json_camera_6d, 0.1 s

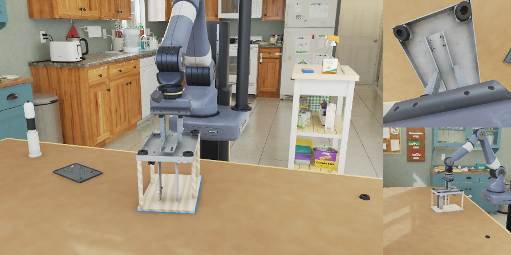R -58 29 1020, 0 96 28, -100 -2 9, 35. Base. Camera 484, 0 -96 -28
{"arm": {"position": [-0.058, 0.029, 1.020], "rotation": [-0.092, 0.282, -0.955, -0.996, -0.025, 0.089], "gripper": 0.035}, "base": [0.000, 0.000, 0.000]}

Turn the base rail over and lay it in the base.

{"arm": {"position": [-0.057, 0.036, 1.022], "rotation": [-0.093, 0.280, -0.955, -0.996, -0.026, 0.089], "gripper": 0.000}, "base": [0.000, 0.000, 0.000]}
